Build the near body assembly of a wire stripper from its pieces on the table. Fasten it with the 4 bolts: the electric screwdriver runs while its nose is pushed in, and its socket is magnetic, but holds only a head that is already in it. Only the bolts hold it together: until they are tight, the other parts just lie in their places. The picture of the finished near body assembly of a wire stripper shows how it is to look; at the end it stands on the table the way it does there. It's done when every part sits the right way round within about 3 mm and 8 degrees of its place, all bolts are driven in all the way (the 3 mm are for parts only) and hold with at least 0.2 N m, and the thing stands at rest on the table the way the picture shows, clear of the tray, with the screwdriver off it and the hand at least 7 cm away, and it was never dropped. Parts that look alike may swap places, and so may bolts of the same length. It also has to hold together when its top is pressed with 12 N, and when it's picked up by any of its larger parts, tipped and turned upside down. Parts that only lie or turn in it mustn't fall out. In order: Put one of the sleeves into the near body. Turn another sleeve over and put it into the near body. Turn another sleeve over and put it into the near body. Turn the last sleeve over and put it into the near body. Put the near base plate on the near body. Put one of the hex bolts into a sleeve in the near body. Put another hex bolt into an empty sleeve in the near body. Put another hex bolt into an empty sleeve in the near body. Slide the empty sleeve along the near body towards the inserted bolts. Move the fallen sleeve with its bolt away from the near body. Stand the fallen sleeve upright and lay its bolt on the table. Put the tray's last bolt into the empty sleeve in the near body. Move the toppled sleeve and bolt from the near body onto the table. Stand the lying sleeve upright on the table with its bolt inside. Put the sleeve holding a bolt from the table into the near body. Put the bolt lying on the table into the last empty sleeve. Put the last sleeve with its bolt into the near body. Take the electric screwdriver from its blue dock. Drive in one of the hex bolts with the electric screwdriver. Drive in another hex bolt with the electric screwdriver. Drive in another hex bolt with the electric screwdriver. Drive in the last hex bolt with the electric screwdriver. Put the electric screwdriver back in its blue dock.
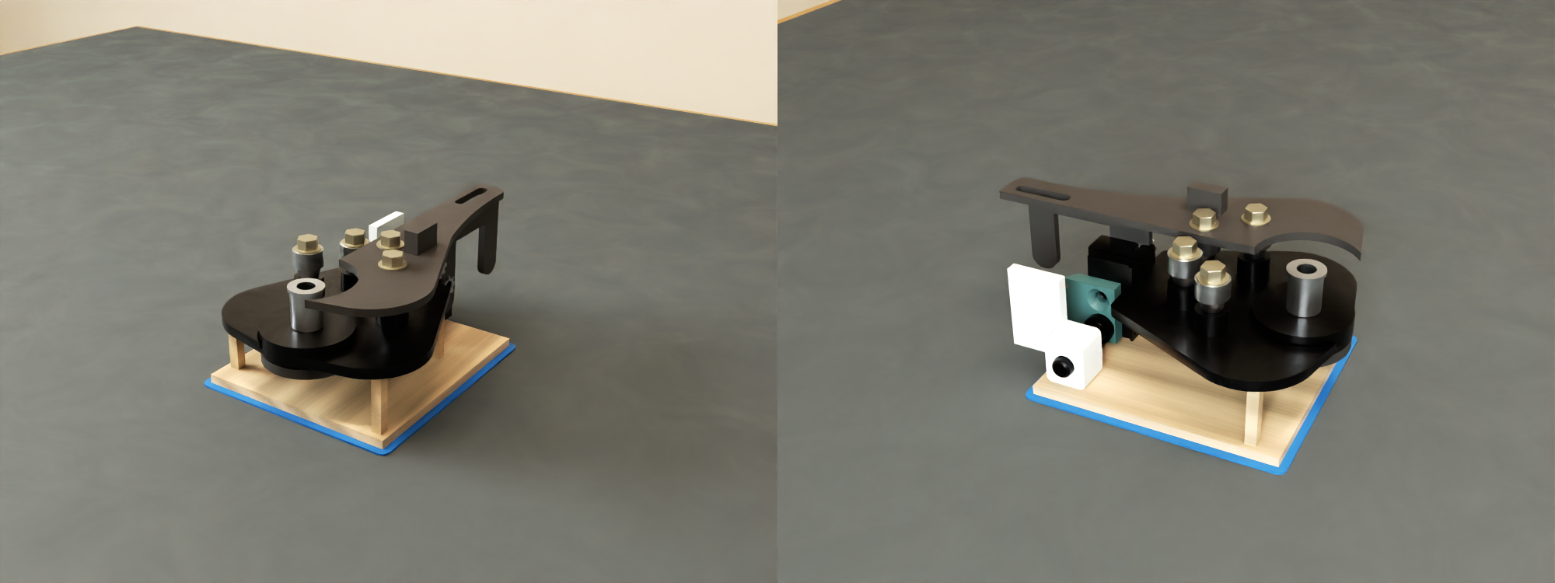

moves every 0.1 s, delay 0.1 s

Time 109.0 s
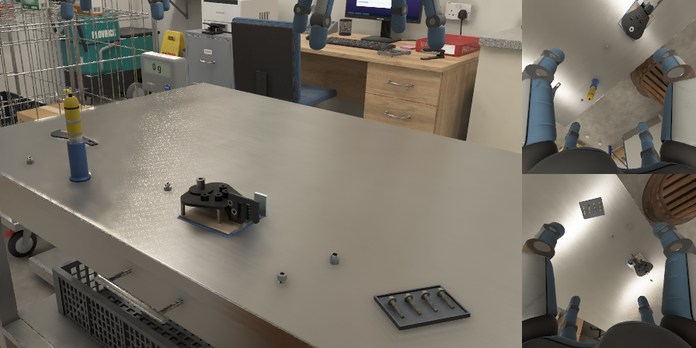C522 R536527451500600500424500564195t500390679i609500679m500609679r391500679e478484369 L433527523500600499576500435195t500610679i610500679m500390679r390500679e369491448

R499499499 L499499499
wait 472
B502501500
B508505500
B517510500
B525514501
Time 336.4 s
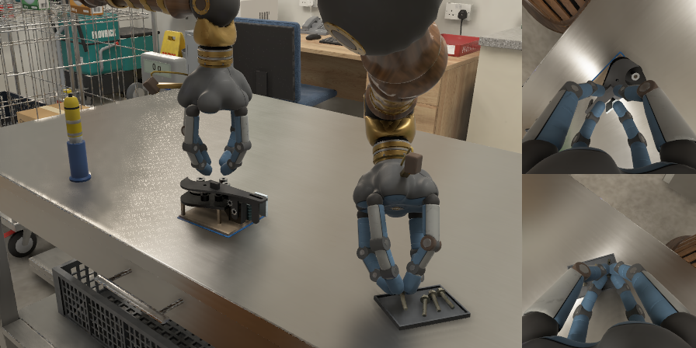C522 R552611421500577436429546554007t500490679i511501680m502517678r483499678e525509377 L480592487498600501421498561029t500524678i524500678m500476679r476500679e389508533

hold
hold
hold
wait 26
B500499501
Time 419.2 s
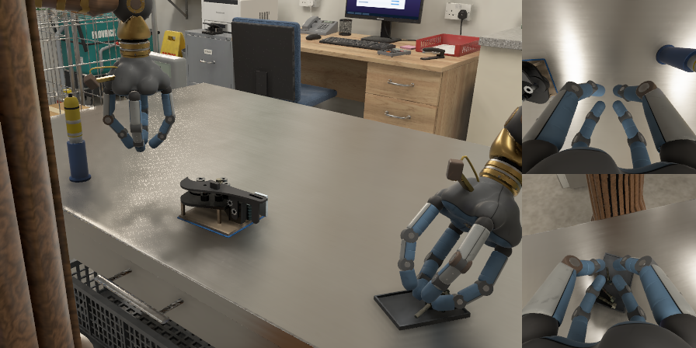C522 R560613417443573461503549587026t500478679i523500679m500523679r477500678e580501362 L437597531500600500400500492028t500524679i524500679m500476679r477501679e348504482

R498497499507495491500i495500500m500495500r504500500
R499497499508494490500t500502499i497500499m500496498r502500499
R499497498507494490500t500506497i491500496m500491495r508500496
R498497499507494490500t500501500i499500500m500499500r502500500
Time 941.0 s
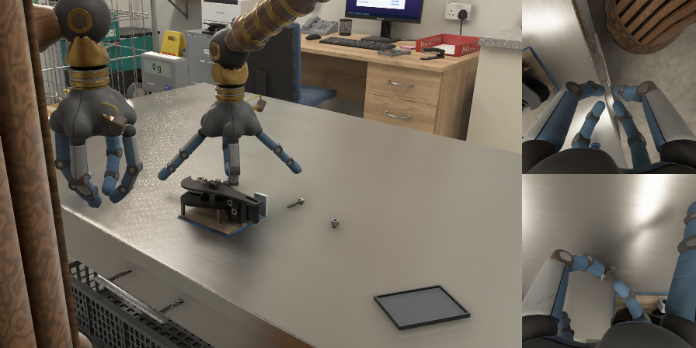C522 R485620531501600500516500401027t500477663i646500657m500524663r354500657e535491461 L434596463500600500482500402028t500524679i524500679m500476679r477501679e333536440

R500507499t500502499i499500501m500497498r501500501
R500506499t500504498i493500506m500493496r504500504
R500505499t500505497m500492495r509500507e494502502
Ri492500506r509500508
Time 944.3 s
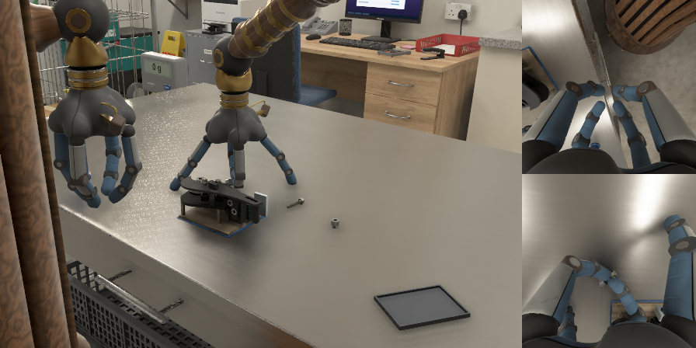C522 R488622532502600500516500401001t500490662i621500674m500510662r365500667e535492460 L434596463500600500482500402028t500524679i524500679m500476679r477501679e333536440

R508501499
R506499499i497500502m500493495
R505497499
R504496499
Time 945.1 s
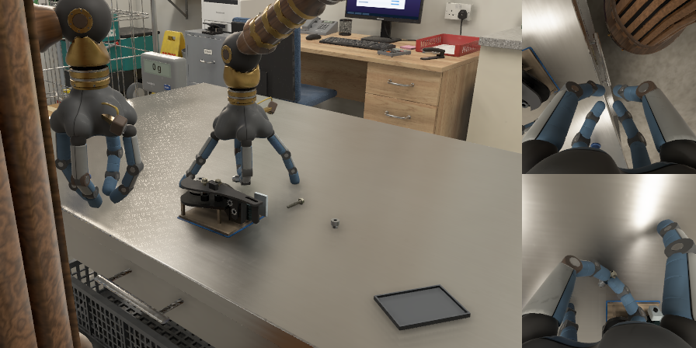C522 R491620532501600500516500401001t500490662i615500677m500510662r371500671e538491459 L434596463500600500482500402028t500524679i524500679m500476679r477501679e333536441

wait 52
Rt500505497
hold
hold
hold
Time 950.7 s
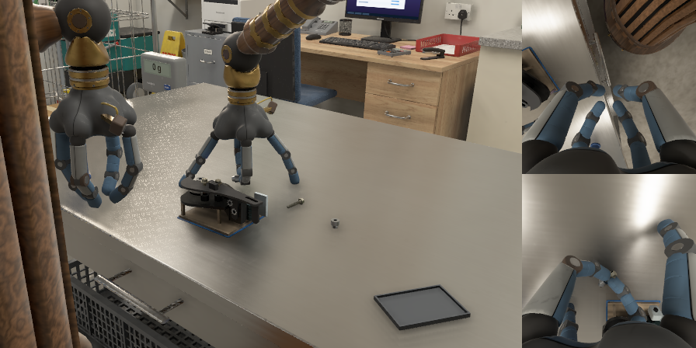C522 R491620532501600500516500401001t500490662i616500677m500510662r371500671e537491459 L434596463500600500482500402028t500524679i524500679m500476679r477501679e333536440

hold
R499499499500500500500
R499502499501500498500
R498504499501500497500
R499505498500500496500
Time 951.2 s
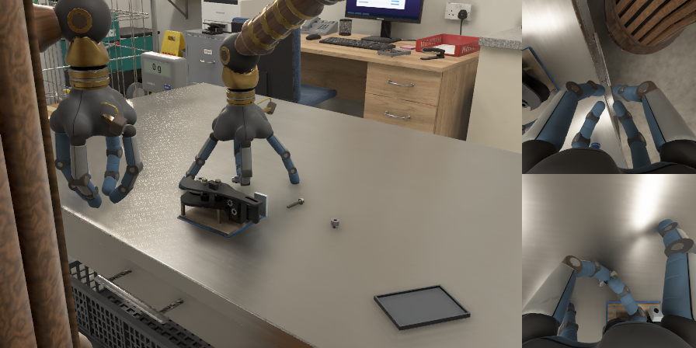C522 R491621532503600501516500401001t500490662i616501677m500510662r370500671e536491460 L434596463500600500482500402028t500524679i524500679m500476679r477501679e333536440

R500506498500500496500
R499507498
R498507498
R498507498
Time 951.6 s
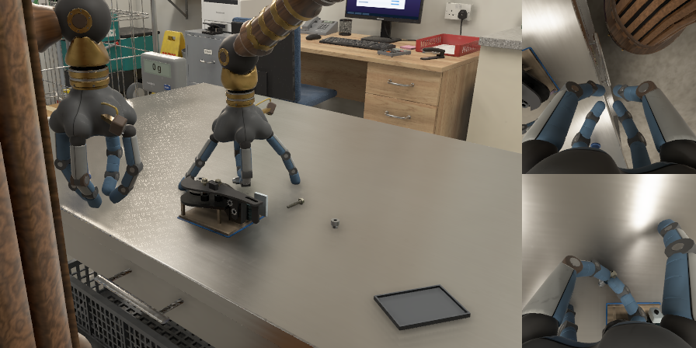C522 R492621533503600501516500401001t500490662i616501677m500510662r368500669e536491460 L434596463500600500482500402028t500524679i524500679m500476679r477501679e333536441

R499508498
hold
hold
hold
R498508497
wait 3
R499508497
R501508497
R502508498
R504508499
R505508499i500499500e491501504
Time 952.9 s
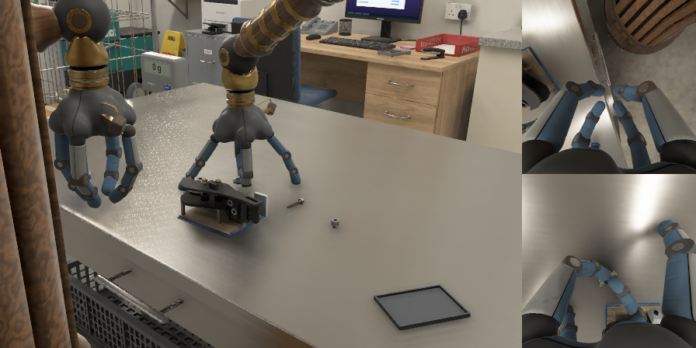C522 R492621533504600501516500401001t500490662i614502677m500510662r366501667e535491460 L434596463500600500482500402028t500524679i524500679m500476679r477501679e333536441

R506508499
R508508499
R509507499
R509507499
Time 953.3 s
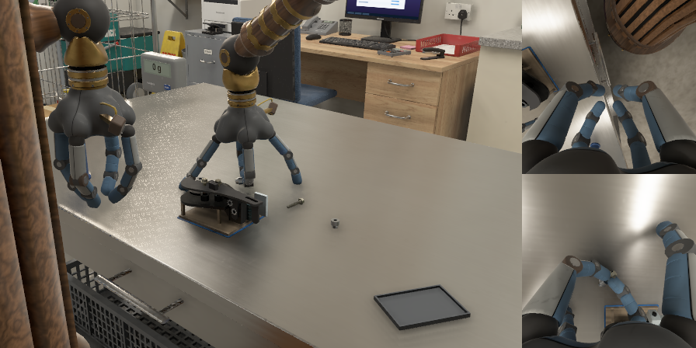C522 R494622533505600501516500401001t500490662i613501678m500510662r362501664e535491461 L434596463500600500482500402028t500524679i524500679m500476679r477501679e333536440

R510507499
R510507499
hold
hold
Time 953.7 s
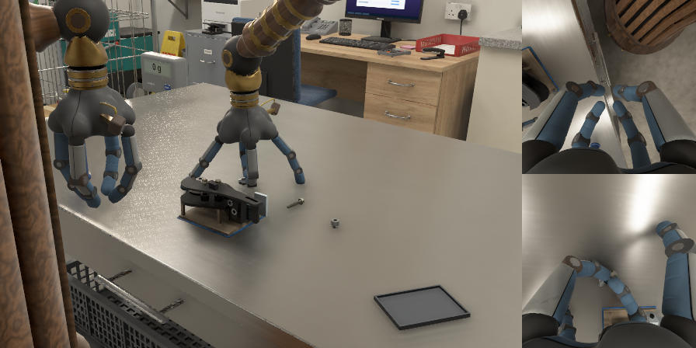C522 R495622533506600501516500401001t500490662i613501678m500510662r359500662e536491460 L434596463500600500482500402028t500524679i524500679m500476679r477501679e333536440

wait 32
R505506499t500505496i504499499m500492494
R504503499t500509493i507499497m500485489r510500507
R502498499t500514488i506499498m500479482
R500495500i502500499r510500508
R498493500i498500501r508500506
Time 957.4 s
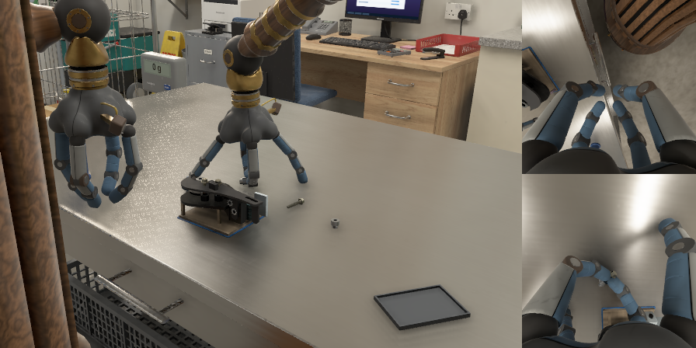C522 R496621533505600501516500401000t500491662i619500676m500509661r363500665e537490460 L434596463500600500482500402028t500524679i524500679m500476679r477501679e333536441

R497494499r508500505
Rt500512490r507500504
Rr505500503
Rr508500504
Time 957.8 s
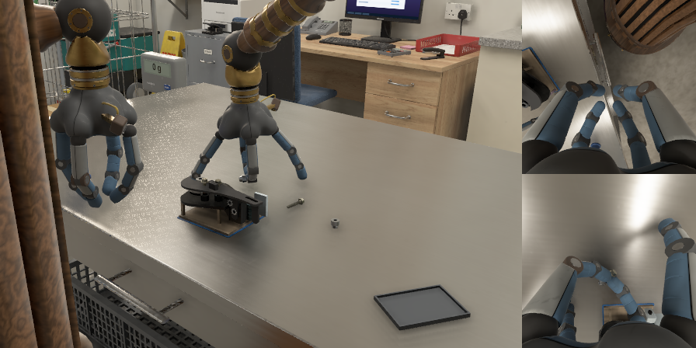C522 R495619533506600501516500401000t500492661i617500677m500509661r371500671e537489461 L434596463500600500482500402028t500524679i524500679m500476679r477501679e333536441

Ri499500500m500480483r508500504
hold
Rr508500504
Rr508500504
Rr508500504
Rr508500504
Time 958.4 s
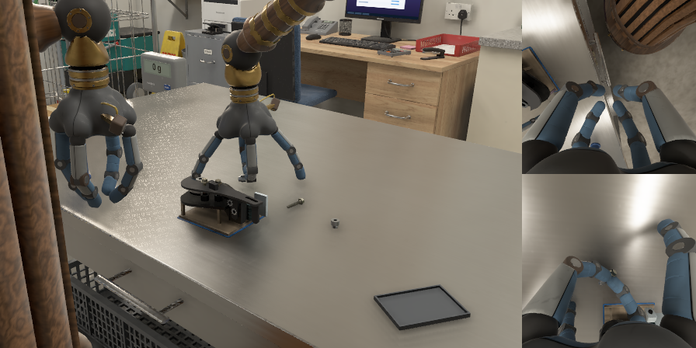C522 R495619534505600501516500401000t500492661i616500677m500508662r377500673e537489460 L434596463500600500482500402028t500524679i524500679m500476679r477501679e333536440

Rr508500504
hold
Rm500480482
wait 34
Rm500480481
hold
hold
hold
hold
hold
hold
hold
hold
hold
hold
hold
Rt500512490
hold
hold
hold
hold
hold
hold
hold
hold
hold
hold
hold
hold
hold
hold
hold
hold
hold
hold
hold
hold
hold
hold
hold
hold
hold
hold
hold
hold
hold
hold
R501496499
R501490499
R500483499
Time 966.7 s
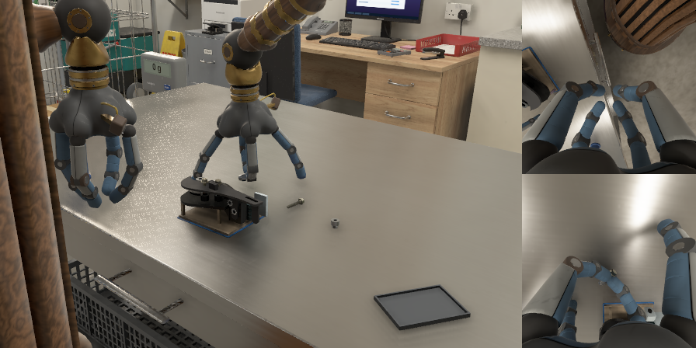C522 R495618534506600501516500401000t500492661i616500677m500508662r383500676e538488460 L434596463500600500482500402028t500524679i524500679m500476679r477501679e333536440

R498477499e506485504
R499476499500504499500
R499480500500510500500
R499483500500515500500
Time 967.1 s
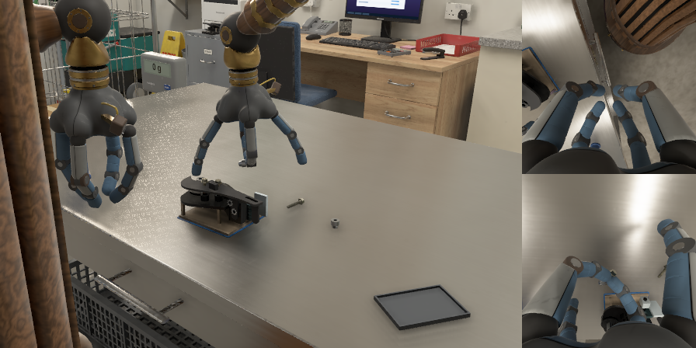C522 R495608534507600501509500400000t500492661i616500677m500508662r384500677e542482461 L434596463500600500482500402028t500524679i524500679m500476679r477501679e333536440

R500484499500517500500m500479480
R500484499500518500500
R500485499499519500500e501495501
R499485499499519500500
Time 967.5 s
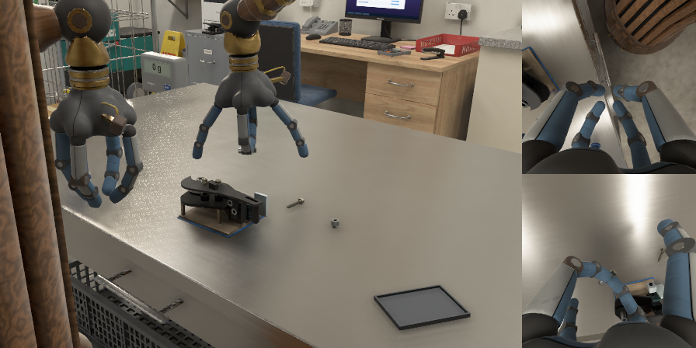C522 R495602534506600499481500402000t500492661i616500677m500508662r384500677e544480461 L434596463500600500482500402028t500524679i524500679m500476679r477501679e333536441

R500484499500518500500
R500485499500518500500
R500486499500518500500
R501487498500518500500e500495501
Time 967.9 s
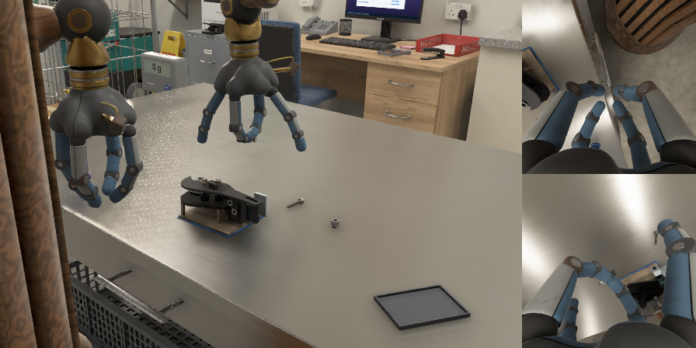C522 R495596533506600498454501411000t500492661i616500677m500508662r384500677e546478460 L434596463500600500482500402028t500524679i524500679m500476679r477501679e333536441

R502487497500518500500
R503490496499518500500
R504493493499518499500
R507496491500518499500t500512491
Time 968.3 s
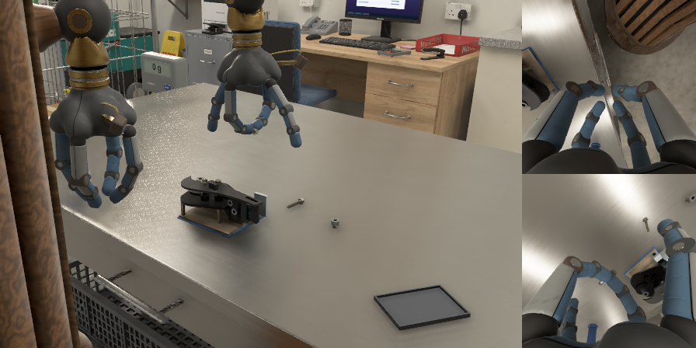C522 R497592532506600495431501427000t500492661i616500677m500508662r384500677e549477458 L434596463500600500482500402028t500524679i524500679m500476679r477501679e333535440

R509498490500518499500
R510499489500518500500e509502493
R508498488500518500500
R509498488500518499500
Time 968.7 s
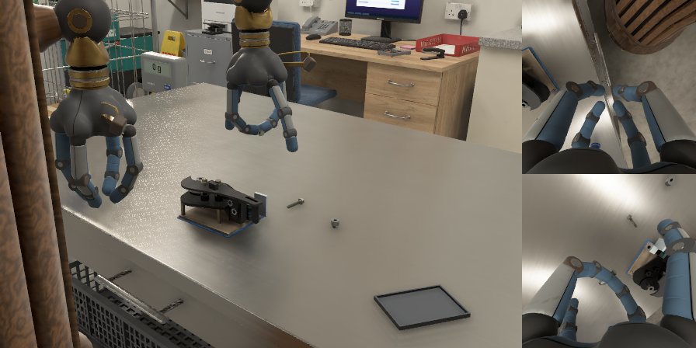C522 R501591527505600495414501450000t500492662i616500677m500508662r384500677e554477454 L434596463500600500482500402028t500524679i524500679m500476679r477501679e333536440

R509499489500518499500
R509500489500518499500
R508499488499518500500e507503492
R509499489499518500500
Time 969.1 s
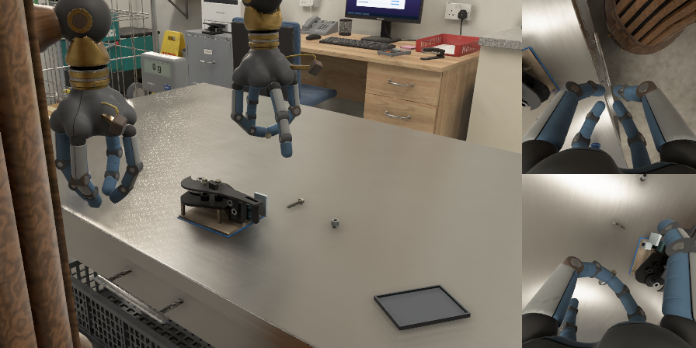C522 R505591523504600493403502476000t500492662i616500677m500508662r384500677e558479450 L434596463500600500482500402028t500524679i524500679m500476679r477501679e333536441

R509499490500518499500
R508499489500518499500
R508499489500517499500
R510499490500518499500
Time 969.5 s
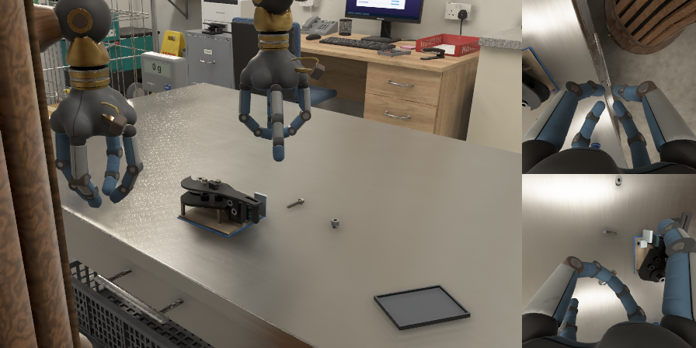C522 R509591519503600493400503503000t500492662i616500677m500508662r384500677e562481445 L434596463500600500482500402028t500524679i524500679m500476679r477501679e333536441

R509499490500518499500e506502491
R509499489500518499500
R509498489500518499500
R509499488500518499500
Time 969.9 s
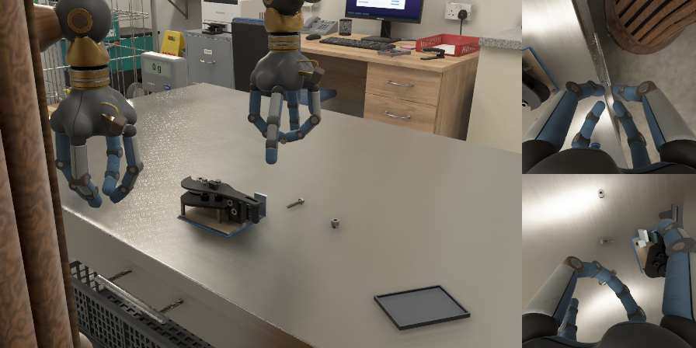C522 R514591514502600492405505531000t500492662i616500677m500508662r384500677e566482439 L434596463500600500482500402028t500524679i524500679m500476679r477501679e333536440

R508499488500518499500
R508500489499518499500e505504490
R508500489499518499500
R508499489500518499500
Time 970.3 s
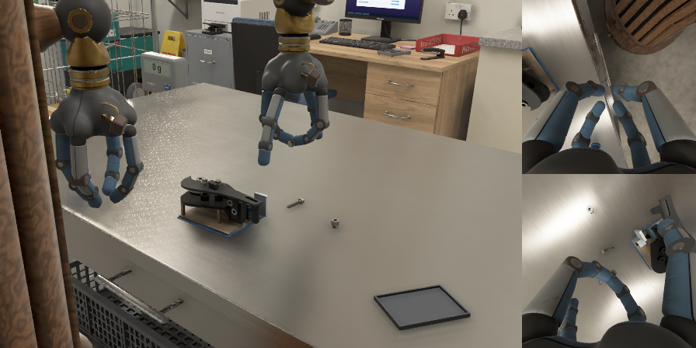C522 R518591510501600491417506556000t500492662i616500677m500508662r384500677e570484433 L434596463500600500482500402028t500524679i524500679m500476679r477501679e333536440

R508498489500518499500m500479479
R509498490500518499500
R509499490500518499500e505503489
R508499490500518499500
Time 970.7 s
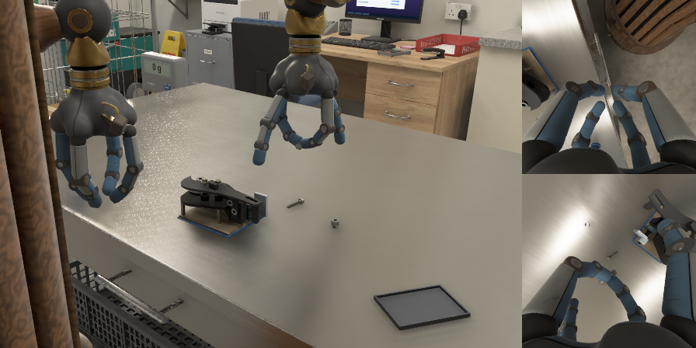C522 R522591506500600491436507577000t500492662i616500677m500508662r384500677e573486427 L434596463500600500482500402028t500524679i524500679m500476679r477501679e333536440

R508499490500518499500
R508498489500518499500
R508498489500518498500
R505499492500512499500
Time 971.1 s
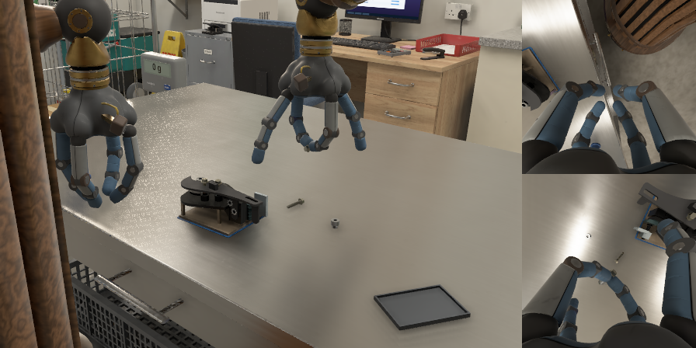C522 R526591501500600492461507592000t500492662i616500677m500508662r384500677e575489420 L434596463500600500482500402028t500524679i524500679m500476679r477501679e333536440

R501499496
R499498499500501500500
hold
hold
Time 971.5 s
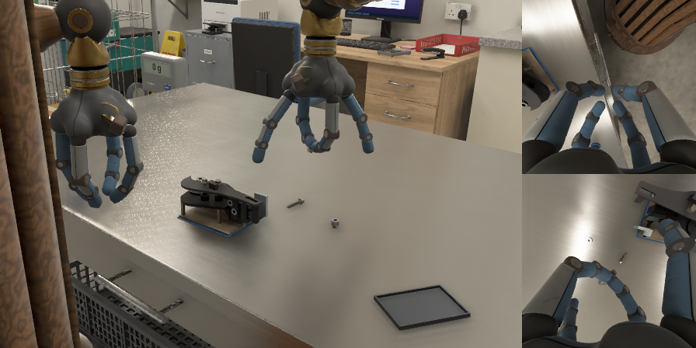C522 R527591501499600492465507593000t500492662i616500677m500508662r384500677e576489419 L434596463500600500482500402028t500524679i524500679m500476679r477501679e333536440

R501500497500503499500
R504500492500511498500e502502494
R506501489501517498500
R508500489501518498500
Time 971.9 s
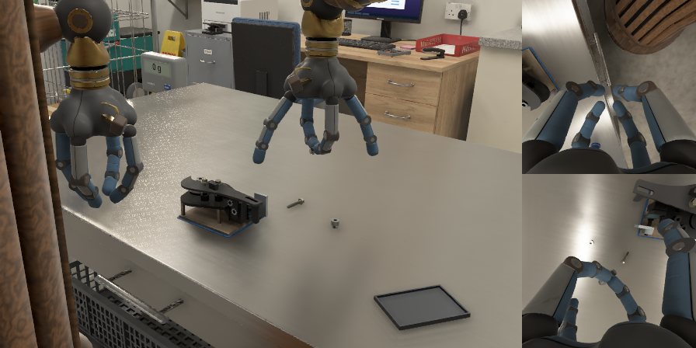C522 R529591498500600492479507598000t500492662i616500677m500508662r384500677e577491415 L434596463500600500482500402028t500524679i524500679m500476679r477501679e333536441

R508500489500518499500
R508500489500518499500t500511491e501506487
R508500489500518499500
R508499489500518499500
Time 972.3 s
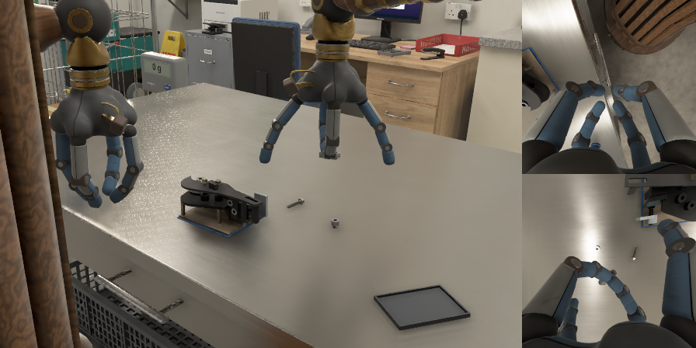C522 R533591494500600493507507600000t500492662i616500677m500508662r384500677e578493408 L434596463500600500482500402028t500524679i524500679m500476679r477501679e333536440

R508499489500518499500
R508498489500518499500e501506487
R508499489500518499500
R508500488500518498500
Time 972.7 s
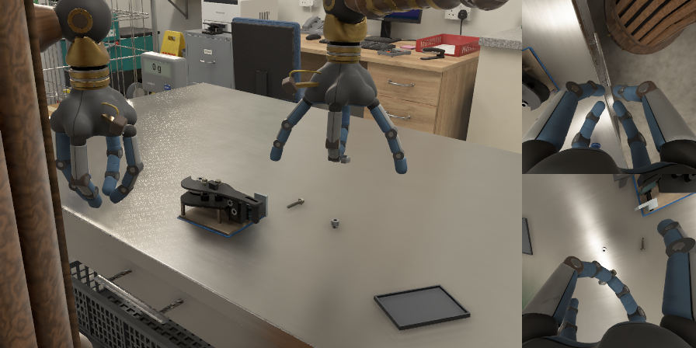C522 R537591489499600493534507594000t500492662i616500677m500508662r384500677e579497401 L434596463500600500482500402028t500524679i524500679m500476679r477501679e333536440

R508500489500518498500
R509499489500518499500e500506486
R509498489500518499500
R509498490500518499500
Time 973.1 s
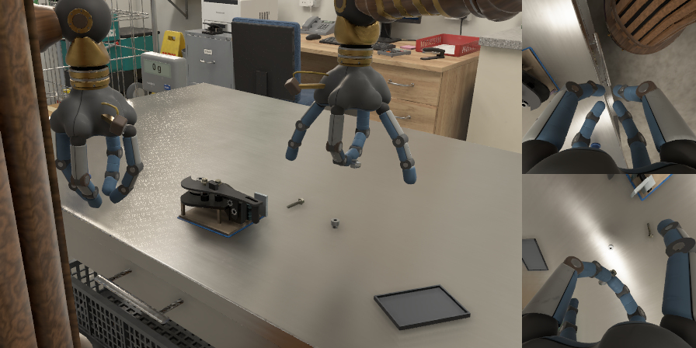C522 R541591485499600494559506580000t500492662i616500677m500508662r384500677e579500393 L434596463500600500482500402028t500524679i524500679m500476679r477501679e333536441

R508500490500518499500
R507502491500518499500
R507502491500518499500e496508489
R506503491500518499500
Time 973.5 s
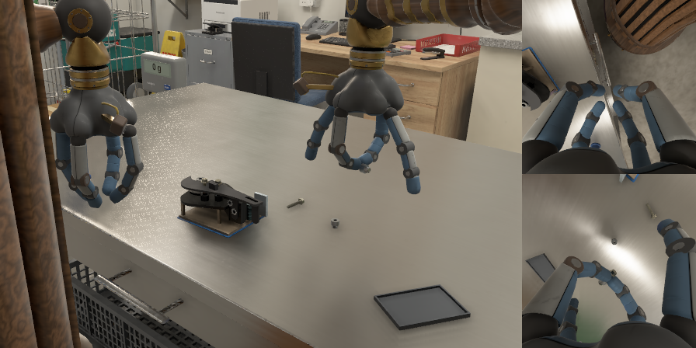C522 R545592481498600494579505561000t500492662i616500677m500508662r384500677e577504387 L434596463500600500482500402028t500524679i524500679m500476679r477501679e333536441

R506504491500518498500
R506505492500518498500
R505507492501518499500e493510489
R505508492501518499500
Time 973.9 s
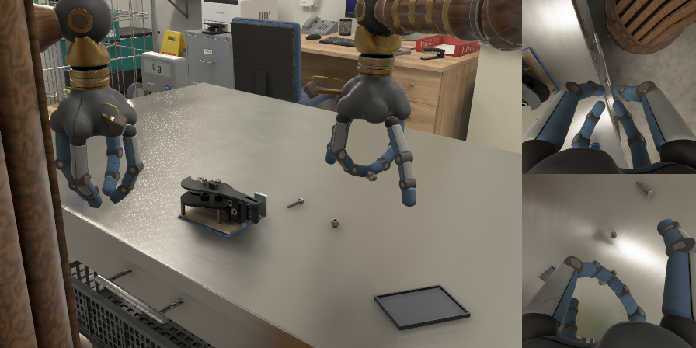C522 R548595478498600495593503536000t500492662i616500677m500508662r384500677e574509381 L434596463500600500482500402028t500524679i524500679m500476679r477501679e333536441

R505508492500518499500
R506508492500518499500
R506508492501518499500
R506509492501518499500e491511490
